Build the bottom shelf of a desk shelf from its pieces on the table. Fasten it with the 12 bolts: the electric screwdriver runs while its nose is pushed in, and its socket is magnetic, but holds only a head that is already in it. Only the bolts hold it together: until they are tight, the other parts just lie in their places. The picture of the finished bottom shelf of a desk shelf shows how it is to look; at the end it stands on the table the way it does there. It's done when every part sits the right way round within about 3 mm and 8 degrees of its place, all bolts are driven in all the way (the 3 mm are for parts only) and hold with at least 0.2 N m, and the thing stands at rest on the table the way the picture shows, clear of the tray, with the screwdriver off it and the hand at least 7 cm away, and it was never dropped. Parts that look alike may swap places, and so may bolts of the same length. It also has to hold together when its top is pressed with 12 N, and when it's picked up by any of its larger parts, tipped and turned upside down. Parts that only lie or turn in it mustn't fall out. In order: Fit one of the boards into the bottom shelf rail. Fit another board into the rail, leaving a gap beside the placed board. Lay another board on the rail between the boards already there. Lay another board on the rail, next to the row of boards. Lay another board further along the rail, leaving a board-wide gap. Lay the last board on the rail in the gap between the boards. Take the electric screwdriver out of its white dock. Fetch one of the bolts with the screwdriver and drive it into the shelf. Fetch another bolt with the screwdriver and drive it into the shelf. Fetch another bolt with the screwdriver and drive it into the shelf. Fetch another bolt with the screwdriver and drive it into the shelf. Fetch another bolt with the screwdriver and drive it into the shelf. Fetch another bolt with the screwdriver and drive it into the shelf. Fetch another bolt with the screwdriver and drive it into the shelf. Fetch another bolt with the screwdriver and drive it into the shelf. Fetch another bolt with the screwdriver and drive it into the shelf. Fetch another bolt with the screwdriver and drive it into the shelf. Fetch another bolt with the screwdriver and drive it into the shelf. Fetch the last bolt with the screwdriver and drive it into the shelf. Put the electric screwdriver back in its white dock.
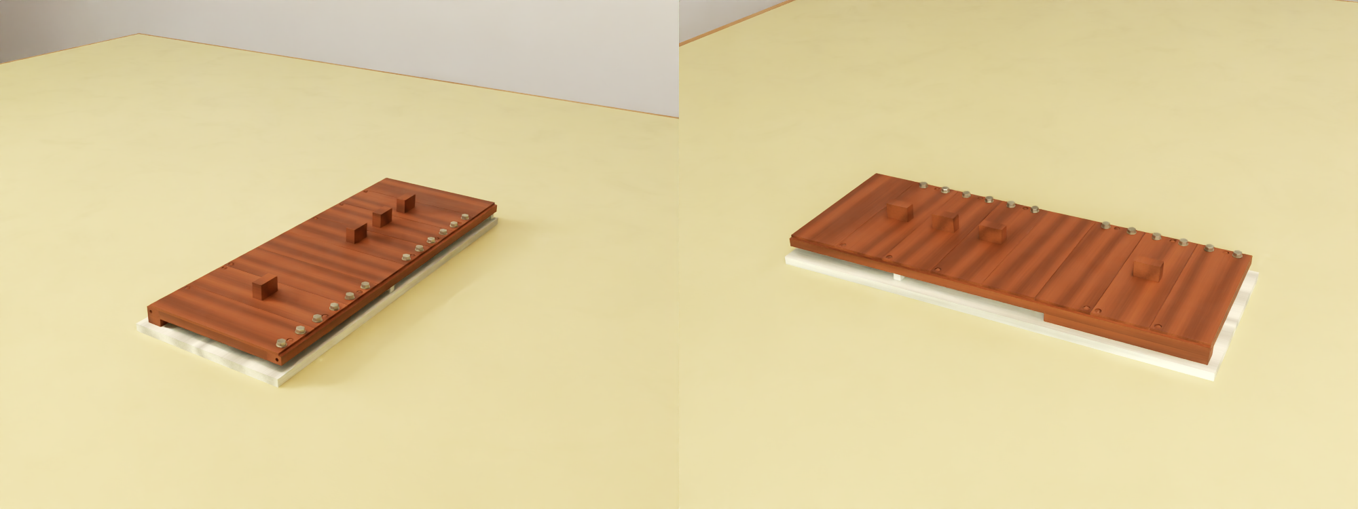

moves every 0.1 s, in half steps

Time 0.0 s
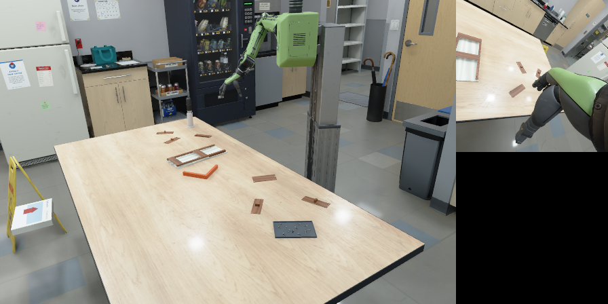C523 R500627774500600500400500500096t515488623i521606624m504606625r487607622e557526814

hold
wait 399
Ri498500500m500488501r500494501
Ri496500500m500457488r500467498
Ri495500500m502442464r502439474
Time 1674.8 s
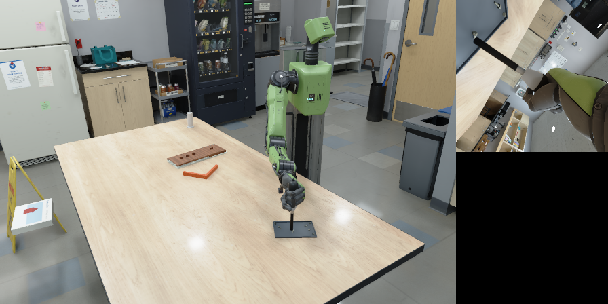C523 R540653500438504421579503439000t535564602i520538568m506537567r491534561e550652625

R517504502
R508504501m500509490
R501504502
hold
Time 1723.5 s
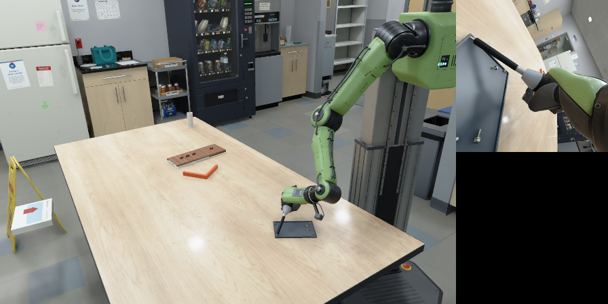C523 R551682541495581558409473530000t535564602i520538568m506537567r491534561e587599560

R499498498
Rr499509492
R502498499i500507490
R503498500
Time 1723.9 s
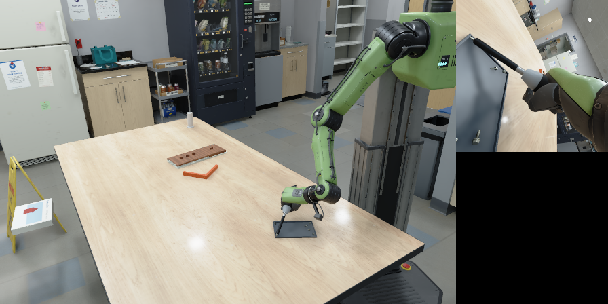C523 R551682541495581559409473530000t535564602i520538568m505537567r490534561e587599560

R502500503
R504498505m500509491
R506496505498500501500
R506494505
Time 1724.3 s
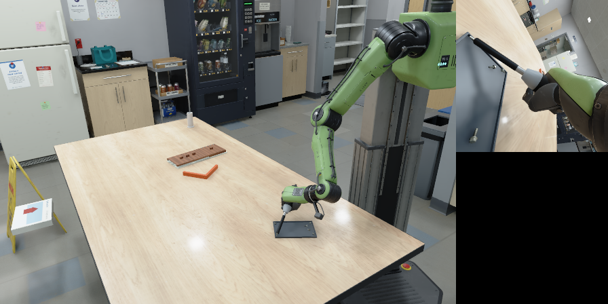C523 R551681542495581558409472530000t535564602i520538568m505537567r490534561e587599561

R504494505500500500500
R504494505
R502494503500500500500i501506490m501509490
R502494503
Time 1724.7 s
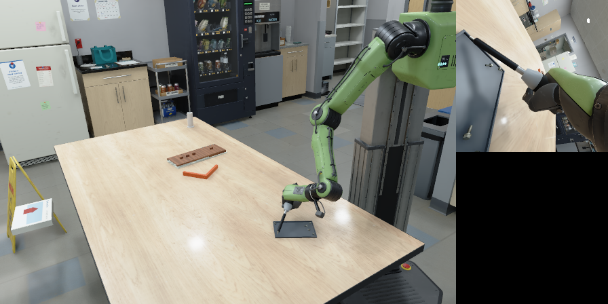C523 R552680543494581559409472530000t535564602i520538568m505537567r490534561e587599562

hold
hold
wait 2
Rm500509491r500510493
hold
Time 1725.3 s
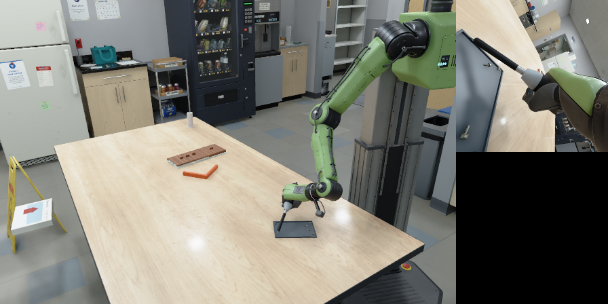C523 R552680543494580559409471530000t535564602i520538568m506537567r491534561e587599563

hold
Rr499510493
hold
hold
Rm499509490
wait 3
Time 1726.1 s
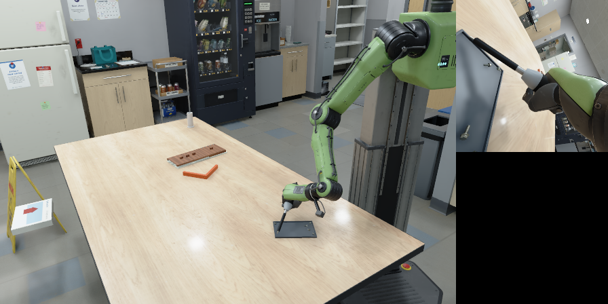C523 R552680543494581559409471530000t535564602i520538568m505537567r491534561e587599563

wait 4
Rm500509490
hold
hold
Ri501506490
Rr498509492
hold
hold
Rm501509490
hold
